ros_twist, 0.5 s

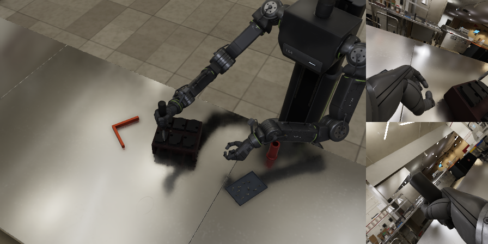R 791 -165 262, 64 76 7, 75 -65 14, 0, tips 30 55 85, 16 30 60, 5 28 59, -8 25 56, -18 24 55. L 625 12 108, 29 -80 -53, -89 -43 16, 3, tips 15 -28 90, 15 -50 92, 6 -37 62, -8 -34 55, -17 -33 50. Base. Camera 1361 515 1326, -45 -46 -76, -71 71 0

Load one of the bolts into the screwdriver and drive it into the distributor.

right_twist: {linear: {x: 0.000, y: 0.001, z: -0.022}, angular: {x: 0.00, y: 0.00, z: 0.00}}
right_gripper: {position: 0.000}
right_thumb: {thumb_x: 0.000, thumb_y: 0.000, thumb_z: 0.000}
right_index: {index_x: 0.000, index_y: 0.000, index_z: 0.000}
right_middle: {middle_x: 0.000, middle_y: 0.000, middle_z: 0.000}
right_ring: {ring_x: 0.000, ring_y: 0.000, ring_z: 0.000}
right_little: {little_x: 0.000, little_y: 0.000, little_z: 0.000}
left_twist: {linear: {x: 0.000, y: 0.000, z: 0.000}, angular: {x: 0.00, y: 0.00, z: 0.00}}
left_gripper: {position: 0.002}
left_thumb: {thumb_x: 0.000, thumb_y: 0.000, thumb_z: 0.000}
left_index: {index_x: 0.000, index_y: 0.000, index_z: 0.000}
left_middle: {middle_x: 0.000, middle_y: 0.000, middle_z: 0.000}
left_ring: {ring_x: 0.000, ring_y: 0.000, ring_z: 0.000}
left_little: {little_x: 0.000, little_y: 0.000, little_z: 0.000}
cmd_vel: {linear: {x: 0.000, y: 0.000}, angular: {z: 0.000}}
